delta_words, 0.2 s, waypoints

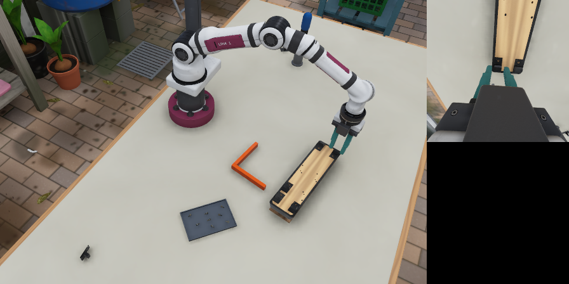R 403 928 733, 0 100 0, -77 0 63, 27. Camera 1764, 0 78 63, 100 -1 0

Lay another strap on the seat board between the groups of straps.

R up 44 away 3 tipaway 0
